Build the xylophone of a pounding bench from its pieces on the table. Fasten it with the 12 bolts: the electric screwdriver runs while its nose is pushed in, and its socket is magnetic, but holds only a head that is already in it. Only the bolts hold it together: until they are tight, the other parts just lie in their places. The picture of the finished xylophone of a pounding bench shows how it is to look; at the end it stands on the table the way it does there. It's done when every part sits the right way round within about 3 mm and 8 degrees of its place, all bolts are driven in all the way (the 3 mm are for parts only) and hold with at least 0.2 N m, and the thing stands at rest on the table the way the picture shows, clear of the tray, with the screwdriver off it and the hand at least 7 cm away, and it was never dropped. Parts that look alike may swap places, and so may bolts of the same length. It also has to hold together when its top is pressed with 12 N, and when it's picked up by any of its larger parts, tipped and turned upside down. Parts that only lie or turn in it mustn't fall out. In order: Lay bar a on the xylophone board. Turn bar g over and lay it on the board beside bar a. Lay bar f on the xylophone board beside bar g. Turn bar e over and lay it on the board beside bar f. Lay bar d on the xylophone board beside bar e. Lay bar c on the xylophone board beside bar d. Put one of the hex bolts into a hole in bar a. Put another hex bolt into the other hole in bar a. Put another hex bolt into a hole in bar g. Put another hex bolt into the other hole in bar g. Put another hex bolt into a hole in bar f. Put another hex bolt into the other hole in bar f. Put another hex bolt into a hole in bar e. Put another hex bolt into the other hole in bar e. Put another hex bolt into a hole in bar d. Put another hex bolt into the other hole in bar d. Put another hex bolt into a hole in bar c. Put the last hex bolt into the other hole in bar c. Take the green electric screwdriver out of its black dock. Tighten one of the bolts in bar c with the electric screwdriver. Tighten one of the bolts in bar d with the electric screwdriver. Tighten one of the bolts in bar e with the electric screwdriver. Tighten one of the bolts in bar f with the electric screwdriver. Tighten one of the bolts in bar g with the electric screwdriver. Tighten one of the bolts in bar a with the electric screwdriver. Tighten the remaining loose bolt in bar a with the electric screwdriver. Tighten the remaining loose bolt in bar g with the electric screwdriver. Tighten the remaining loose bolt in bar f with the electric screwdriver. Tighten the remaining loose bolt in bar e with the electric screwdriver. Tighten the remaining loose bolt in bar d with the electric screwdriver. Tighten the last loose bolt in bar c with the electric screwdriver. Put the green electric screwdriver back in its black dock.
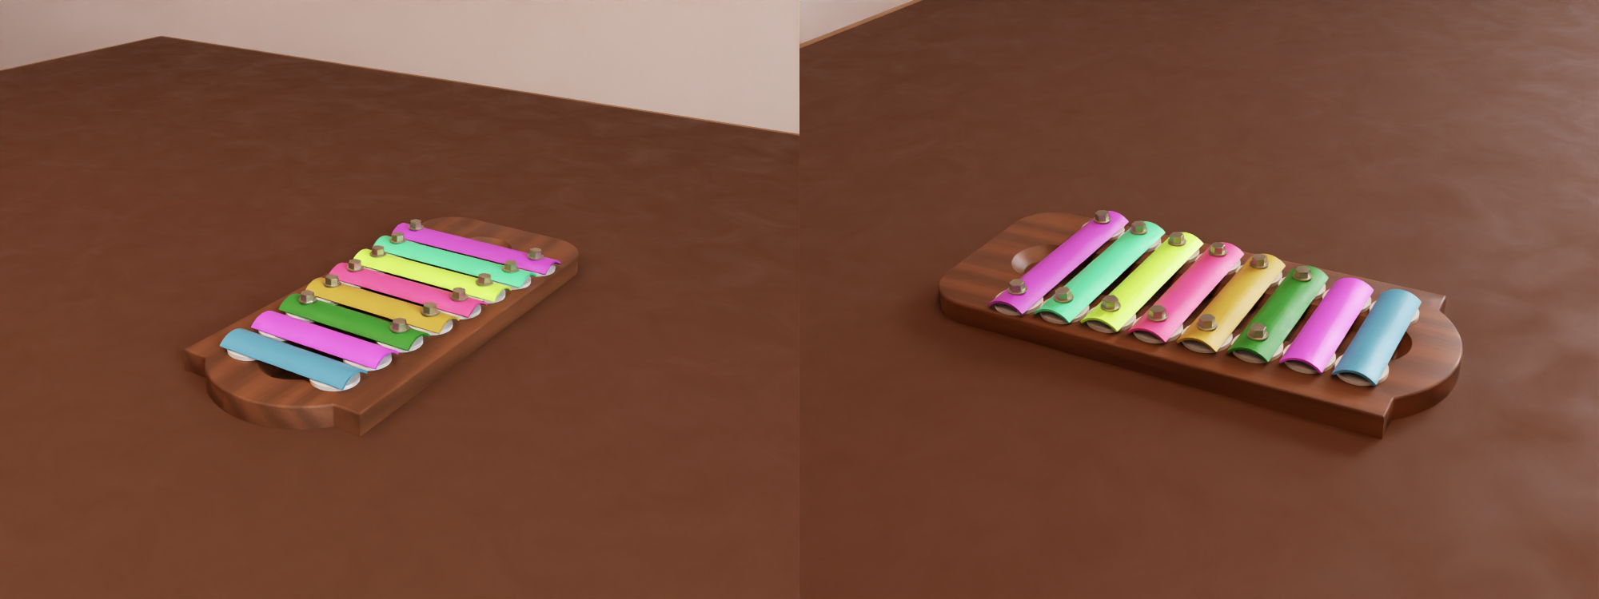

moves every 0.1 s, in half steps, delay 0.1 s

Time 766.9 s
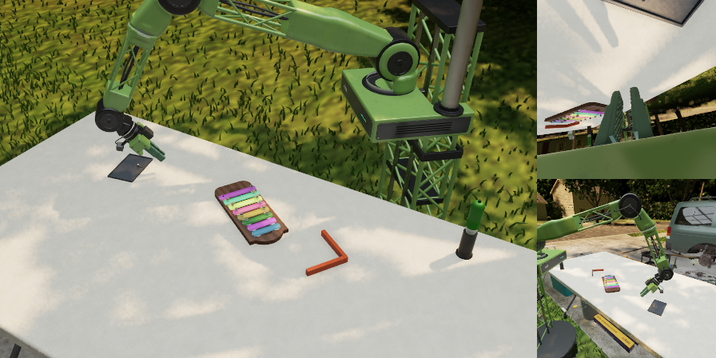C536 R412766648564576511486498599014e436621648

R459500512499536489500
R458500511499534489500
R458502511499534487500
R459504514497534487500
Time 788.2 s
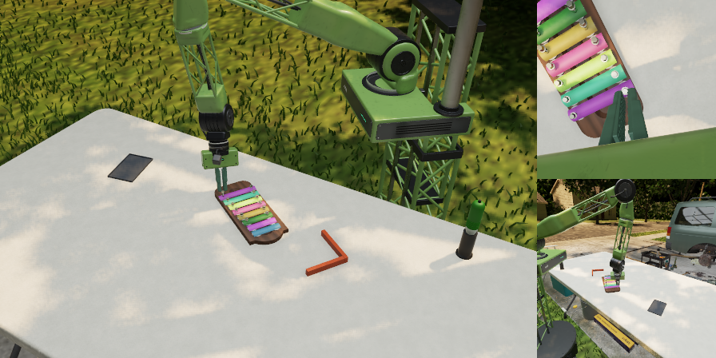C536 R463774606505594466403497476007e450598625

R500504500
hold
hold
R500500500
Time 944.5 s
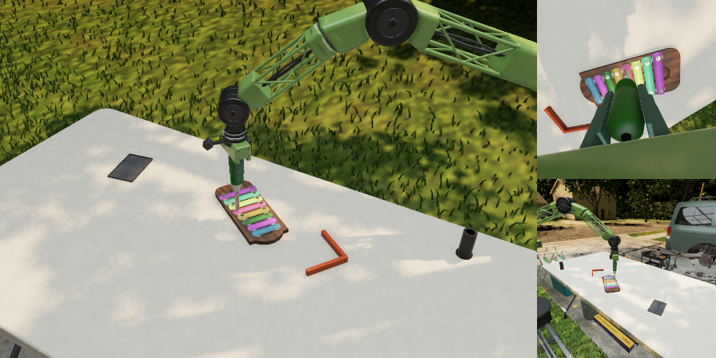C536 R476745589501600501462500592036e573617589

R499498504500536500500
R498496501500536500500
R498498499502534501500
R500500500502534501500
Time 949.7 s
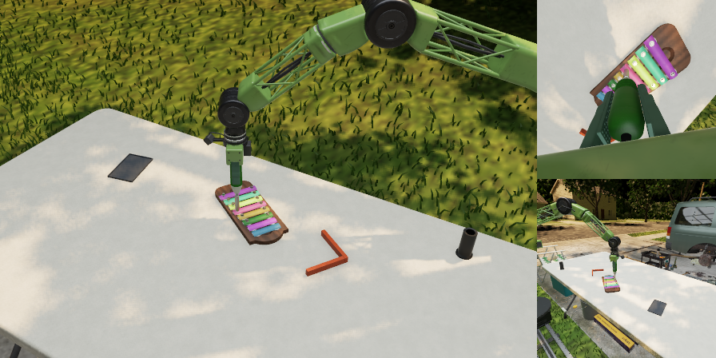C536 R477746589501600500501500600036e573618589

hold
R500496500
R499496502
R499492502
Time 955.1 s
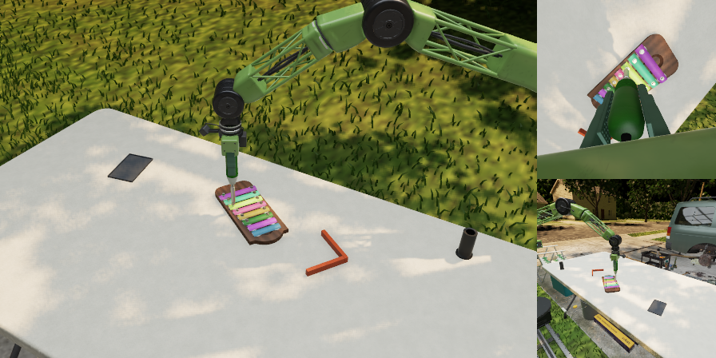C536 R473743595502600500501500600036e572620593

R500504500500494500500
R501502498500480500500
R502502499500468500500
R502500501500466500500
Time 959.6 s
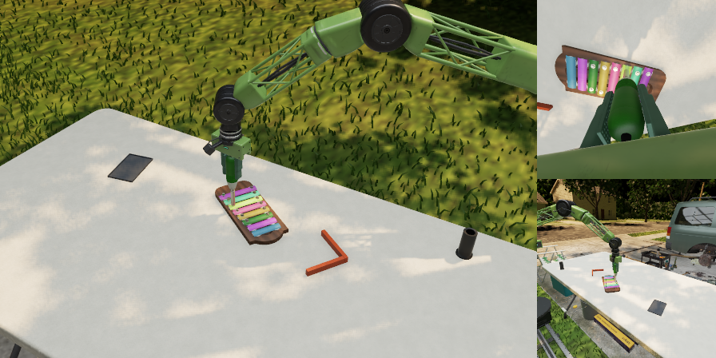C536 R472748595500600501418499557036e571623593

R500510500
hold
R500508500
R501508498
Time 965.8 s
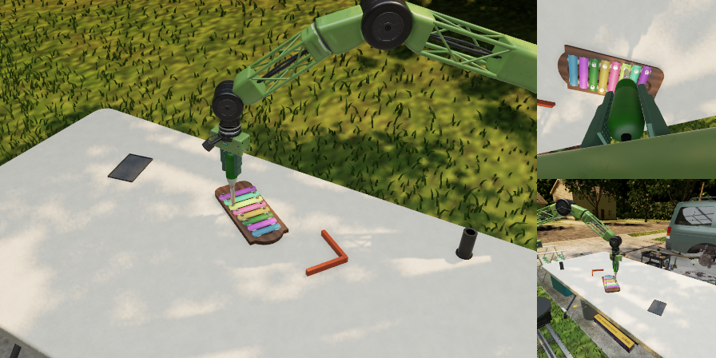C536 R471743597500600501418500557036e572621594

R484498520
R487506515
R495506511
R498504506
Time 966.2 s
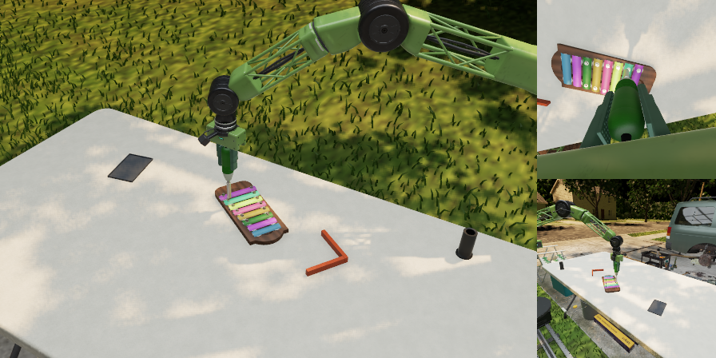C536 R468743601501600501418500557036e571624596

R499504502500502500500
R500504500500516500500
R498502501500530500500
R498500501500534500500
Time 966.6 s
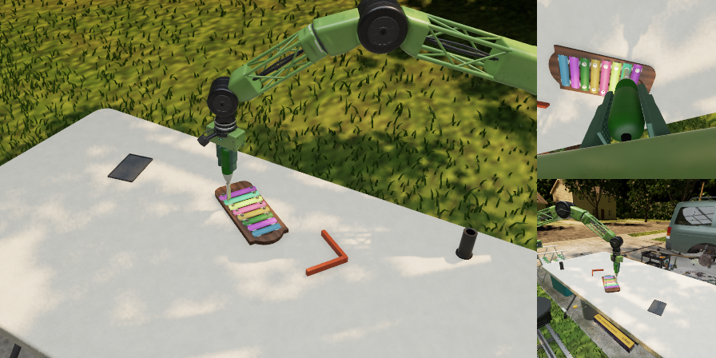C536 R468745601501600501423500564036e570625596

R498500499500536500500
R501500498500536500500
R502500499500536500500
R502498499500536500500
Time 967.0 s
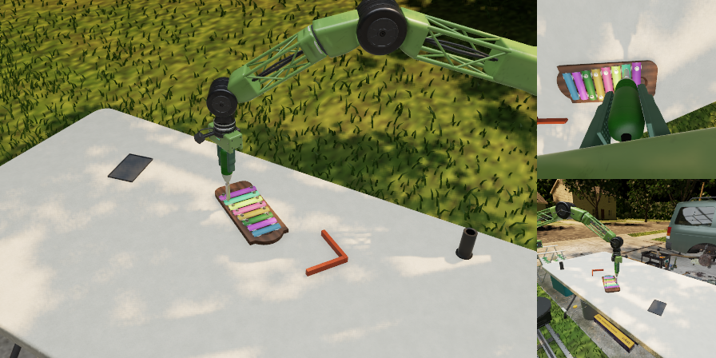C536 R468745601501600501443500582036e570626596

R502498501500536500500
R499498502500536500500
R499498502500534500500
R499498502500534500500
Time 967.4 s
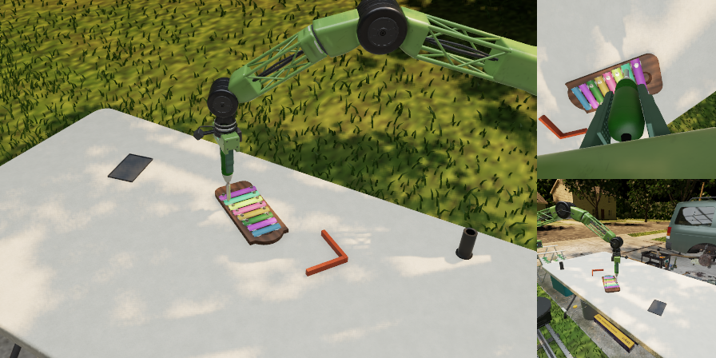C536 R469745601501600500468500595036e570626596

R500498500501536498500
R500498500501536498500
R501500498502532501500
R502500501502520501500
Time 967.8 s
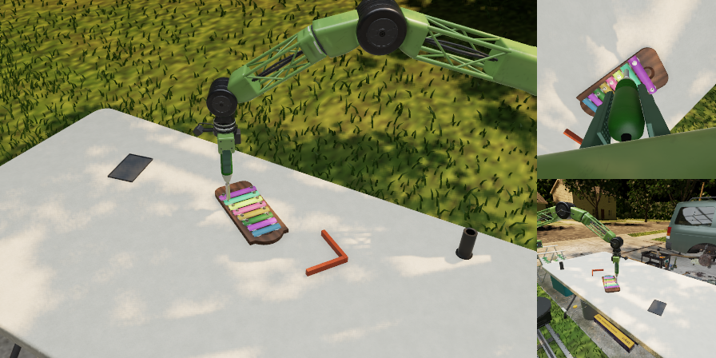C536 R469745601502600500492500600036e570626596

R500500500
R500502500
hold
R502500501
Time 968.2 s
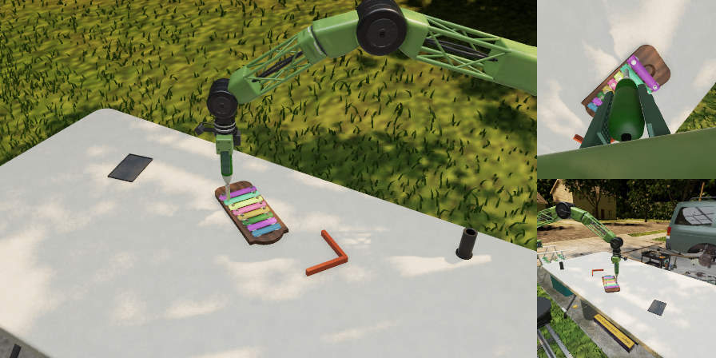C536 R469746601501600500501500600036e570626596

hold
hold
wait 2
R500502500
R502506501
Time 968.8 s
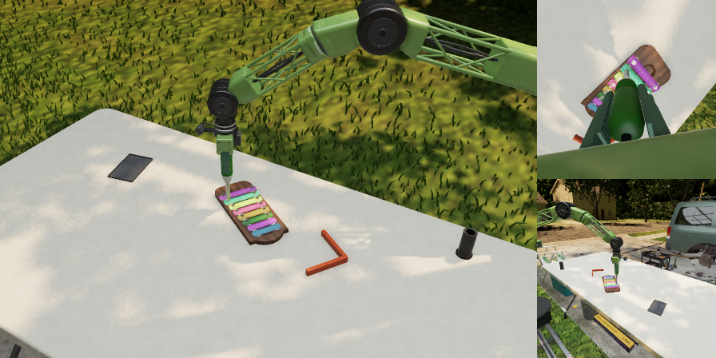C536 R469746601501600500501500600036e570626596

R502510501
R502510501
R500510500
hold
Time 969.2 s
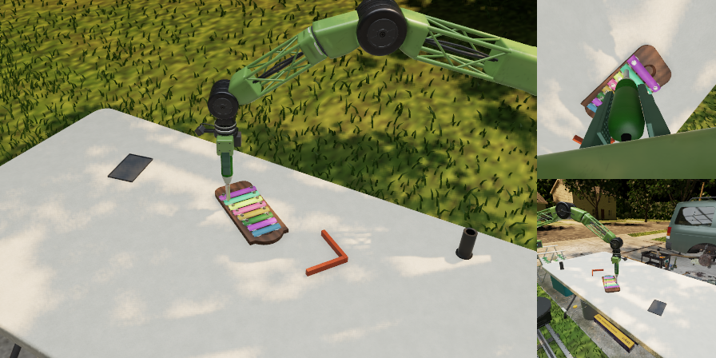C536 R469747601501600500501500600036e570627596

R500510500
hold
hold
R502508501
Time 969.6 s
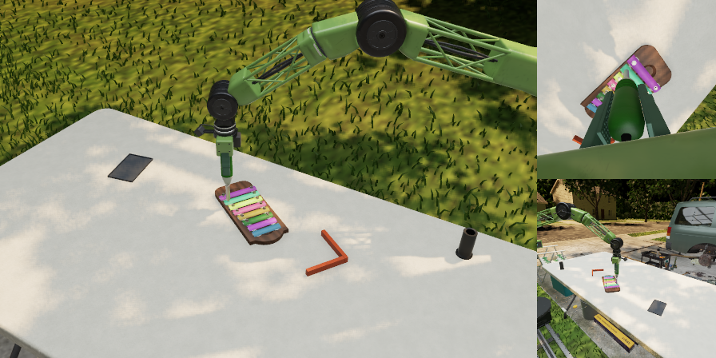C536 R469747601501600501501499600036e570627596

hold
hold
hold
R501508498
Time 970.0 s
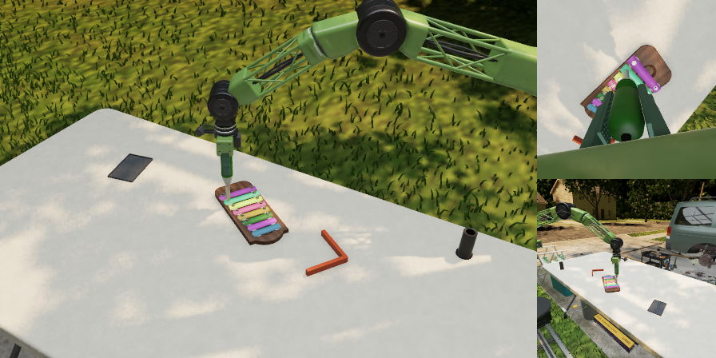C536 R469747601501600501501499600036e570627596

hold
R500510500
hold
hold
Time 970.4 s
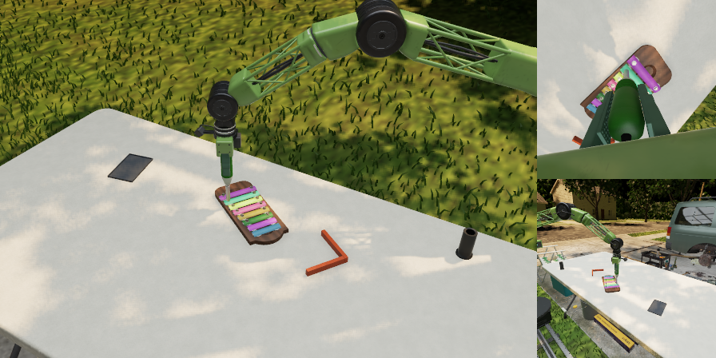C536 R469747601501600501501499600036e570628596

hold
R502508501
hold
hold
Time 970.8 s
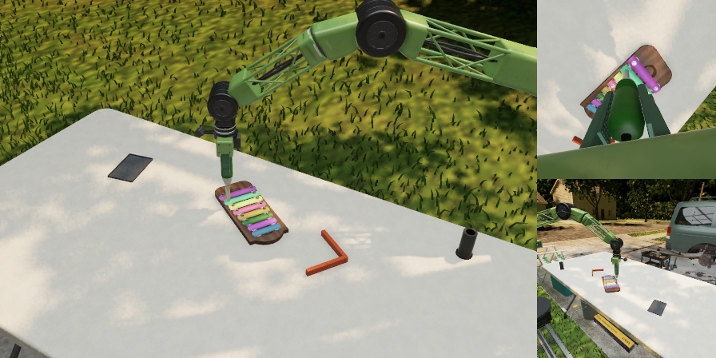C536 R469748601501600501501499600036e570627596

R500508500
hold
hold
hold
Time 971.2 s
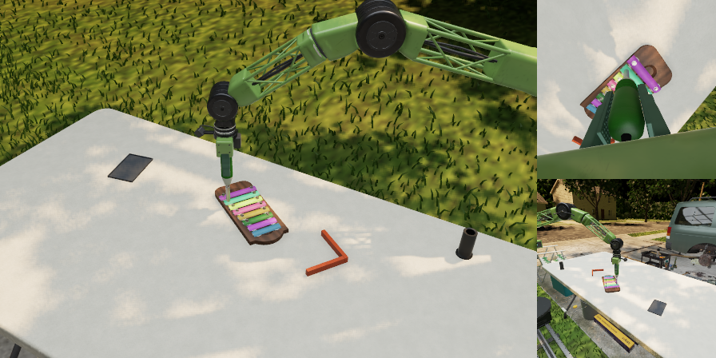C536 R469748601501600501501499600036e570628596

hold
hold
hold
hold
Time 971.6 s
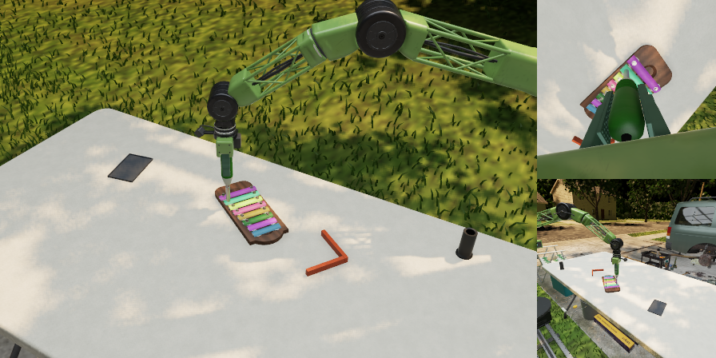C536 R469748601501600501501499600036e570628596

hold
R501504498
R501496498
R502492501
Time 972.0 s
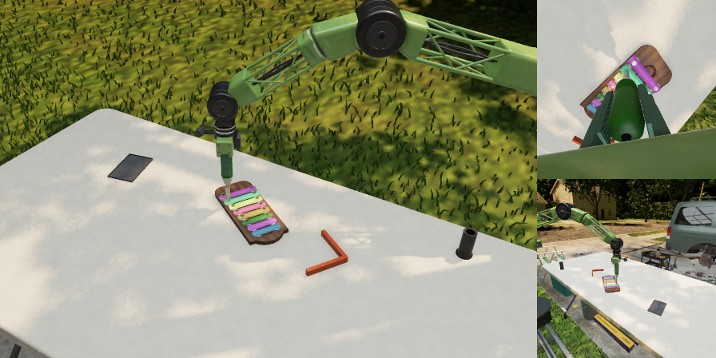C536 R469747601501600501501499600036e570627596

R501494502
R501492502
R501492498
hold
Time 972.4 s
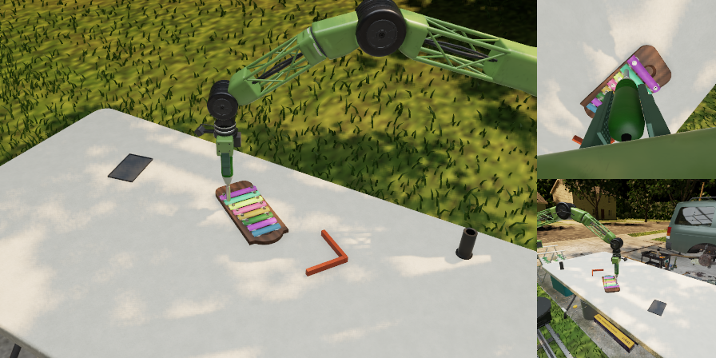C536 R469747601501600501501499600036e570627596

R500494500
hold
R500496500498500499500
R500494500
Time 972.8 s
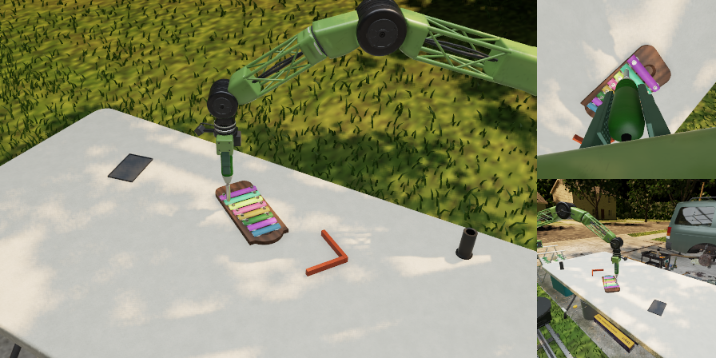C536 R469746601502600500501500600036e570626596

R500492500
R500492500
hold
hold
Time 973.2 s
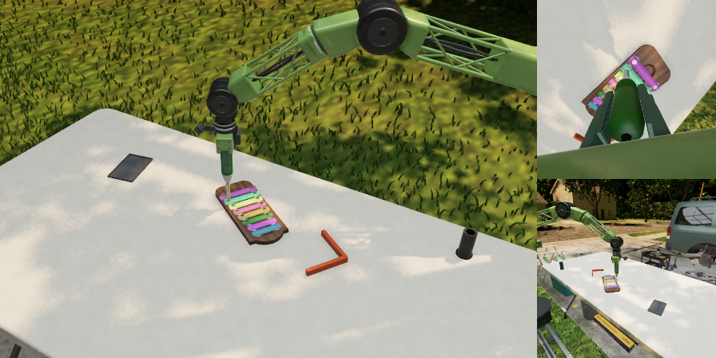C536 R469745601502600500501500600036e570626596

hold
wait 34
R496490505
R491480516
R487482523
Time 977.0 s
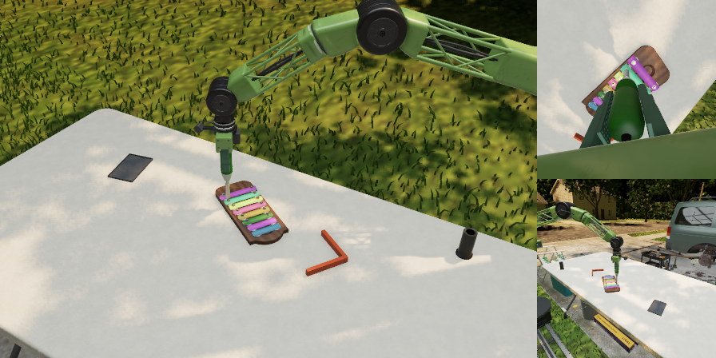C536 R468743603502600500501500600036e570626597

R485494525
R487504517
R491506510
R496504505
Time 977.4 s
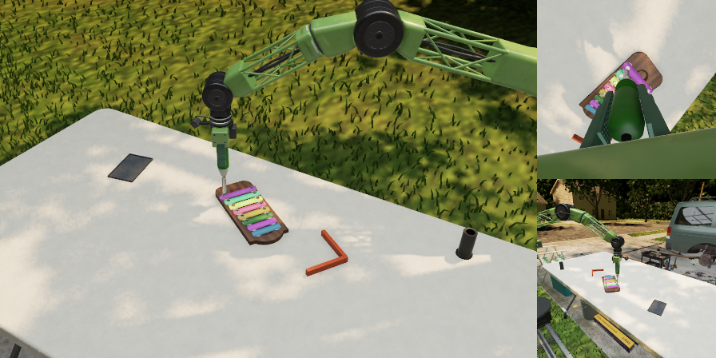C536 R466743607502600500501500600036e569630600

R498506501
R498504499500492500500
R500502500500476500500
R499500502500466500500
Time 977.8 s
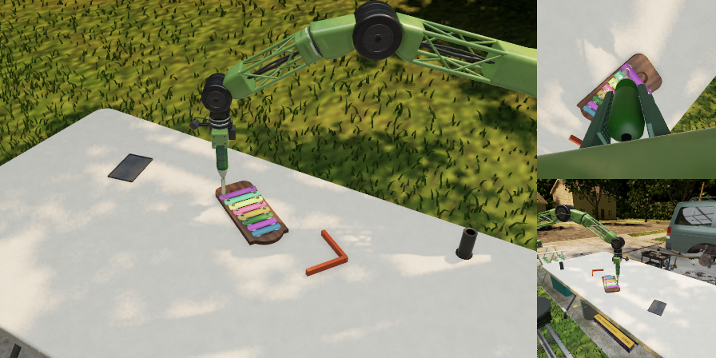C536 R465745607502600500492500600036e569631600

R501500502500464500500
R500500500500464500500
R500498500500464500500
R498498501500464500500
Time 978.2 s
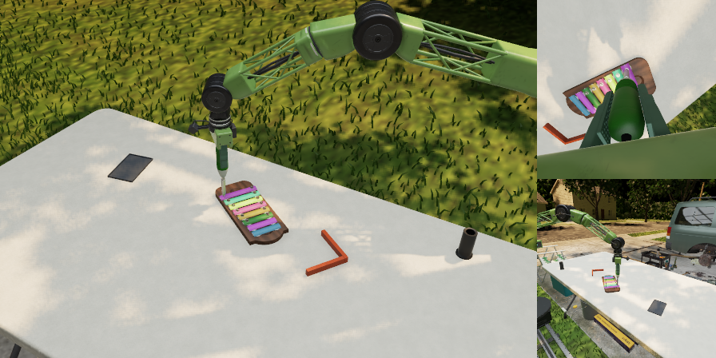C536 R465745607501600501468500595036e569631600

R498500501500466500500
R500500500500466500500
R502500499500464500500
R502500499500464500500
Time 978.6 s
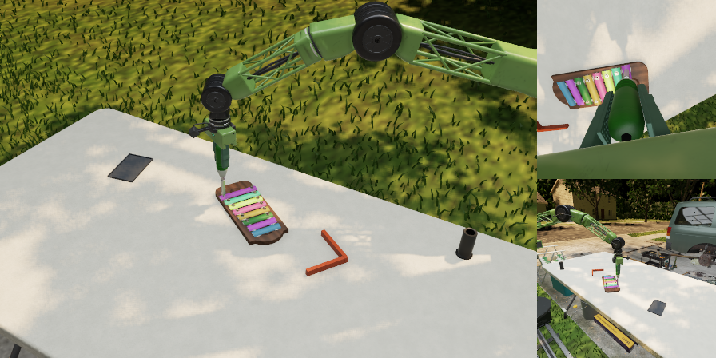C536 R464745607501600501443500582036e569632600

R502500499500464500500
R502498501500464500500
R500496500500466500500
R500498500501474498500
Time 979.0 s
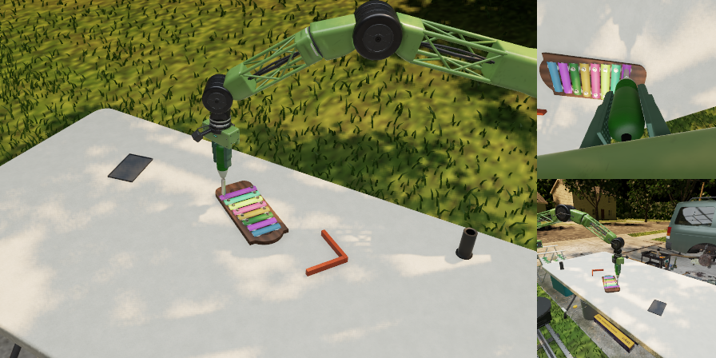C536 R464745607500600501421499561036e569631600

R500500500
R502500501
R502500501
hold
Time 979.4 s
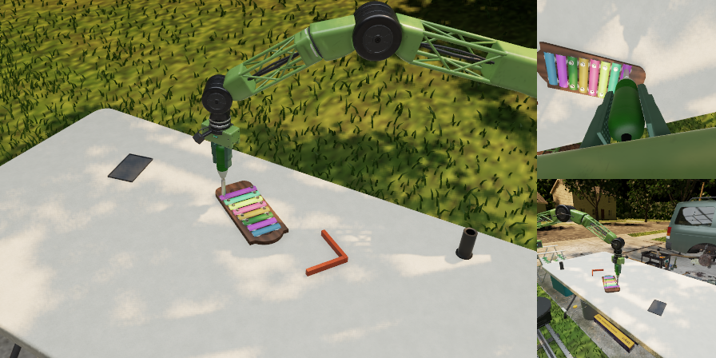C536 R464746607500600502418499557036e569631600

hold
hold
hold
hold
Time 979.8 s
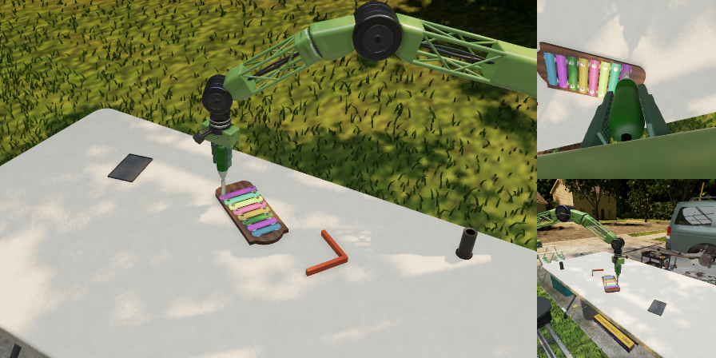C536 R464746607500600502418499557036e569631600

hold
R500502500
R500506500
R500510500
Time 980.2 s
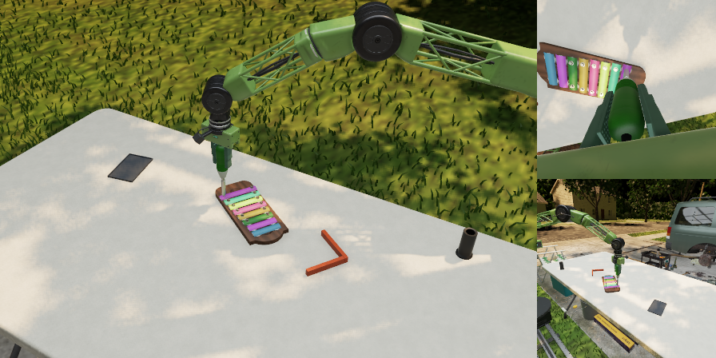C536 R464746607500600502418499557036e569632600

R500512500
R500510500500500500500
hold
hold
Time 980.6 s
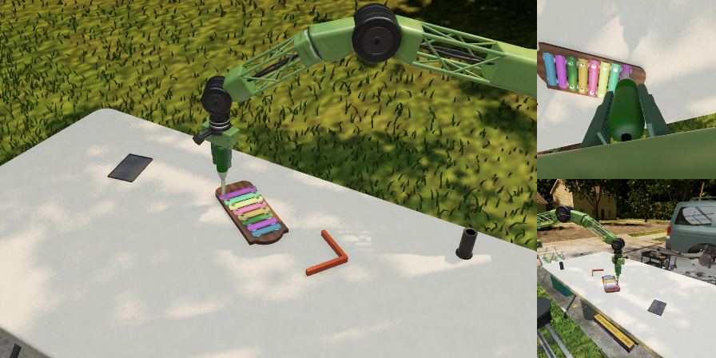C536 R464747607501600502418500557036e569633600

hold
R502508501
hold
R502508501
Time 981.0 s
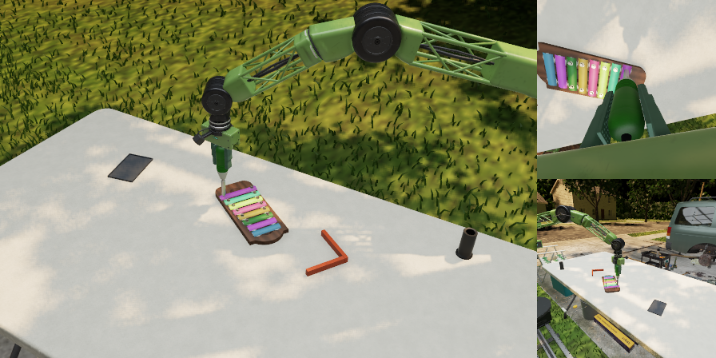C536 R464747607500600501418499557036e569633600

R502510501
R502510499
hold
R501510498
